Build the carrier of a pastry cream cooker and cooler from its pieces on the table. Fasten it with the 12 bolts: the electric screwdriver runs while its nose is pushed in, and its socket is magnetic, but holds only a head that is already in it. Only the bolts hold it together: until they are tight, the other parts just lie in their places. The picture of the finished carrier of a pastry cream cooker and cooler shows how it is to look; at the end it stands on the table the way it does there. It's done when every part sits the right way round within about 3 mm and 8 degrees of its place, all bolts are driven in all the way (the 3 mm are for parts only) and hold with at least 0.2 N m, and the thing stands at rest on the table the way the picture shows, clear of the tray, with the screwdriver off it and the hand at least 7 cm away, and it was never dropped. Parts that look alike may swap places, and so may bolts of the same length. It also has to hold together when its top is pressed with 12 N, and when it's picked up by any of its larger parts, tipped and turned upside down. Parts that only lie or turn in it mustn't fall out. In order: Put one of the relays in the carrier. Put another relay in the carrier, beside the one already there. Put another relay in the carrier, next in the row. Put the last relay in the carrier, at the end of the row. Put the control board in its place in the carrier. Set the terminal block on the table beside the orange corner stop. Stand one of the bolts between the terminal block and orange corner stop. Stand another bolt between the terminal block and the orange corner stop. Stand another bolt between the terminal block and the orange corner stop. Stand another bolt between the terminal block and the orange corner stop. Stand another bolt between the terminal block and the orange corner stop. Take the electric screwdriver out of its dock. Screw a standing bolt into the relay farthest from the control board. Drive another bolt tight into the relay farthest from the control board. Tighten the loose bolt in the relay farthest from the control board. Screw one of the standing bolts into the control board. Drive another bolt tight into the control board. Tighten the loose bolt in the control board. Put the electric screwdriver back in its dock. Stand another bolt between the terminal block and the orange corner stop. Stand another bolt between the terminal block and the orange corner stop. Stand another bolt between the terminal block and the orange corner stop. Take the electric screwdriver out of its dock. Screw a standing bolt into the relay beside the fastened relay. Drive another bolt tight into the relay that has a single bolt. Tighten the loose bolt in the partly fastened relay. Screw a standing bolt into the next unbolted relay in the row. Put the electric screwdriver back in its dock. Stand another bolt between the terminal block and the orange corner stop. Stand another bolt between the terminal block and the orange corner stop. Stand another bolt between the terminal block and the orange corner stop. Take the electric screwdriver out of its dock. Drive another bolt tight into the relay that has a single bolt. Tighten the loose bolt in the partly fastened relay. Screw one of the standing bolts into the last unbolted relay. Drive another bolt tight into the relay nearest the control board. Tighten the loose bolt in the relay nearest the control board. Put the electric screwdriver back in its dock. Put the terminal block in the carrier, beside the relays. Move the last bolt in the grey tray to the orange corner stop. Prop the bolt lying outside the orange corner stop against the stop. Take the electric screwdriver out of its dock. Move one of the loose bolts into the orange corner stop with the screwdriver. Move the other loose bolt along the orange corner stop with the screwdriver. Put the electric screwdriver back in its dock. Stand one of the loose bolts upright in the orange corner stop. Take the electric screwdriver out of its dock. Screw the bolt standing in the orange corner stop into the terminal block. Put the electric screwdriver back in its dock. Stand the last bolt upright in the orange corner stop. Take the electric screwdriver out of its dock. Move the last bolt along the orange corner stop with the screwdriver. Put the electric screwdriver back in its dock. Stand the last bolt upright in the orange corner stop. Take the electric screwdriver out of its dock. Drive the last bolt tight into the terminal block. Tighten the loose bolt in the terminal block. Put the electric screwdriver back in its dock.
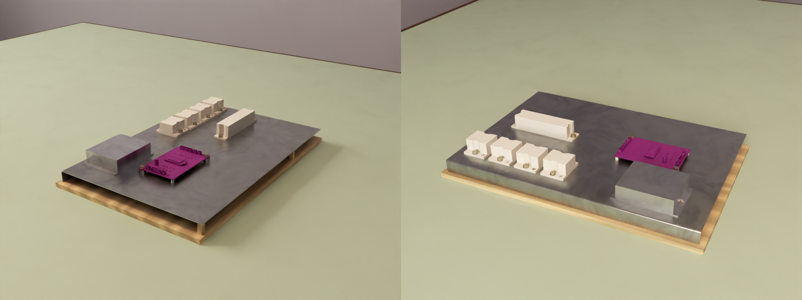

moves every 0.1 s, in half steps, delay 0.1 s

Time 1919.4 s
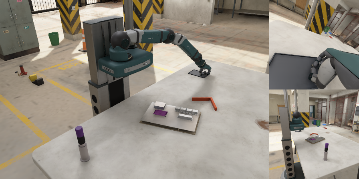C527 R636696678494597523597500524000t517535606i518559607m507543573e551594618

hold
Rt500499500
R500496500
R500490500
R500482500t500501500
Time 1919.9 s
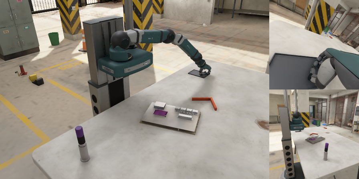C527 R636695678494597523597500524002t518534606i518559607m506544574e551593618

R501476502t500501500
R500476500
R500478500
R500486500
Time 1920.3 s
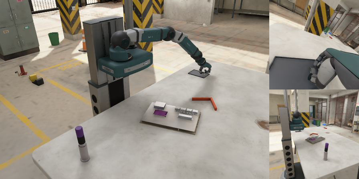C527 R636691678495597523597500524002t518535606i518559607m506544574e551588618

hold
hold
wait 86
R499498496500502500500
R495492488501504502500
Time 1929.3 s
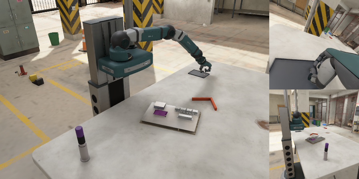C527 R636690678494597523597500524002t518535606i518559607m506544574e551587618

R494492484504506502500
R494500487503506500500
R498504491
R499504496500502500500
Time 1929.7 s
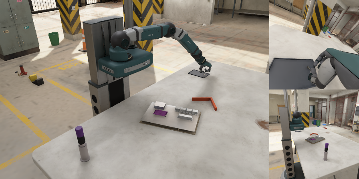C527 R635689675495597526598500520002t518535606i518559607m506544574e552583617

hold
hold
R500500500500500500500
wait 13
R501502502
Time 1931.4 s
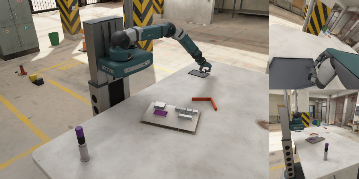C527 R635689675495596526598500520002t518535606i518559607m506544574e552584617

R506506510497496500500
R513510518497494500500
R511514517497496500500
R506518510
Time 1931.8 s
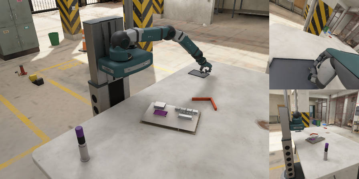C527 R637691677494597524598500522002t518535606i518559607m506544574e551588618

R504518505
R501518502
R500516500
R500512500
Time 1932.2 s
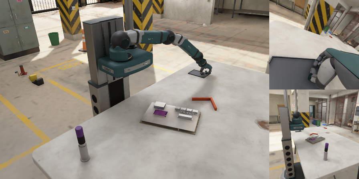C527 R638695678494597524597501523002t518535606i518559607m506544574e551596618

R500506500
Ri500500501
hold
R499504498500500500500
Ri500501501
Rt500499501
Ri499501501
hold
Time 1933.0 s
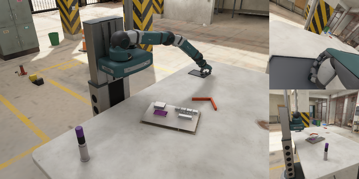C527 R638696678494597524597500523002t518535606i518559607m506544574e551597618

Rt499499501
hold
hold
hold
Rt499498501i499502501
Ri499502500
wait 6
Rt500498501
hold
hold
Rt500503501i500496501
Rt500504501
Rt500504500i501495500
Ri501495500
Rt500501500i501495500
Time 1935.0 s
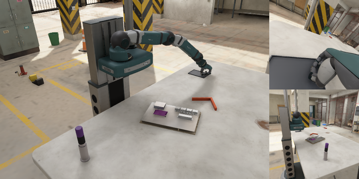C527 R638696678494597524597500523000t518539606i519555608m506544574e551597618

R497502500t500501500i500496500
R497500500t500503500
R497494500t500500499i500499499
R497486500i500498498m500500498
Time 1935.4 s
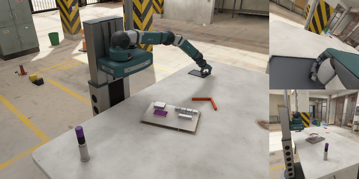C527 R638696678494597524597500523000t518539607i519552609m506544574e551597618

R500480500t500502499i501497498m501500497
R500476500
R499480498m500500497
R500482500t500502499m500500497
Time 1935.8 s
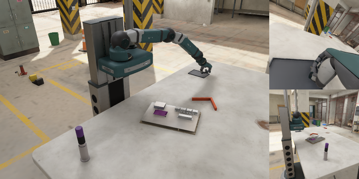C527 R637691678494597524597500523000t518539606i520552608m507544571e551591618

R500492500
hold
hold
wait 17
R501492486
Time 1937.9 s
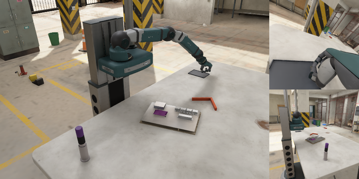C527 R637690678494597524597500523000t518539606i520552608m507544569e551590618

R503482461499502498500
R506474432499506496500
R506470411499508496500
R503474401496508495500
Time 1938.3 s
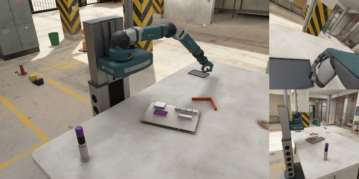C527 R639686668497597524598498520000t518539606i520552608m507544569e553577613

R500482398496508495500
R496490396497510497500
R492496397497510497500
R487498395497510497500
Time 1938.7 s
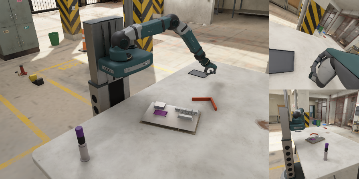C527 R638682646502598522599495513000t518539606i520552608m507544569e555566604

R483498396497510497500
R480498396497512497500
R480500396497512497500
R480502396496512498500i500498499
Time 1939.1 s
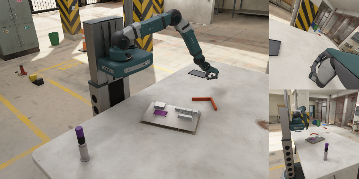C527 R635682624507598520600492504000t518539606i520552608m507544569e556559594

R477502396495512497500
R476502397495512497500
R473502397495512497500
R469504398496514498500
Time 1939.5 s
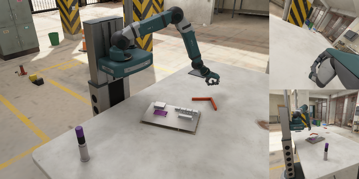C527 R630683604511598516599490497000t518539606i519552608m507544569e557556587

R464512402496514498500
R465520412495512497500
R469528429495510497500
R478532453
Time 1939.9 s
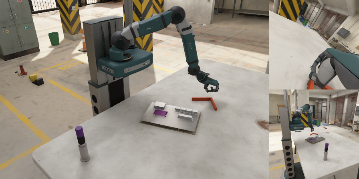C527 R623685584514598512598487487000t518539606i519552608m507544569e557554576

R489530475499504498500
R497520490500502500500
hold
hold
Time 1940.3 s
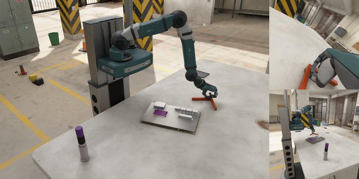C527 R620691577515598511598486484000t518539606i519552608m507544569e559559573

R500500500
hold
hold
hold
